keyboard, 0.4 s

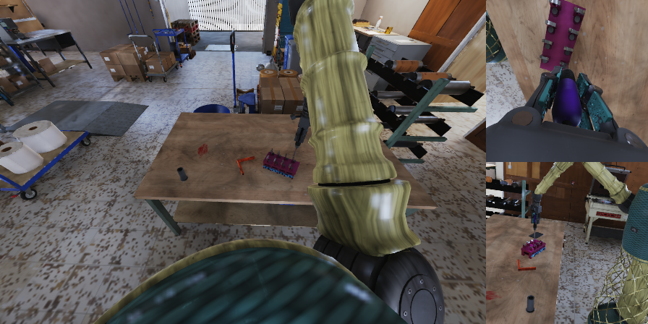R 333 591 750, -1 100 0, 47 0 89, 29. Base. Head -27 47. Camera 1618, 0 73 68, 100 0 0

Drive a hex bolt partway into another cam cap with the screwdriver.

> x15
